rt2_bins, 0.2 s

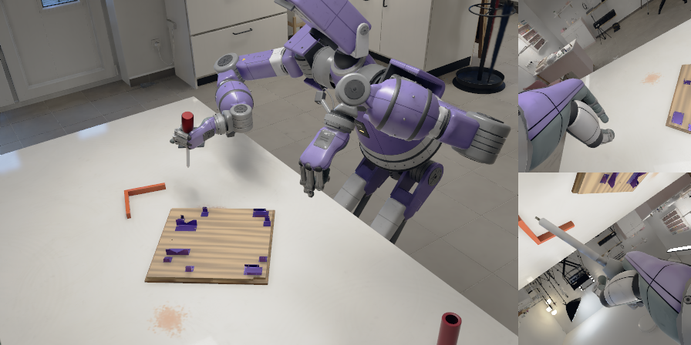R 555 -274 226, 67 -73 18, 74 60 -31, 0, tips 35 64 103, 20 38 67, 5 37 66, -9 35 60. L 471 331 319, 0 0 -100, -97 -25 0, 5, tips 15 -32 124, 15 -62 125, 7 -44 74, -10 -41 66. Base. Camera 1052 1084 983, -43 -72 -55, -84 54 -6

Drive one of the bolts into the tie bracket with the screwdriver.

0 151 156 125 148 126 151 255 128 128 128 128 128 128 128 128 128 128 128 128 128 128 128 128 128 128 241 128 128 128 128 128 128 128 128 128 128 128 128 128 128 128
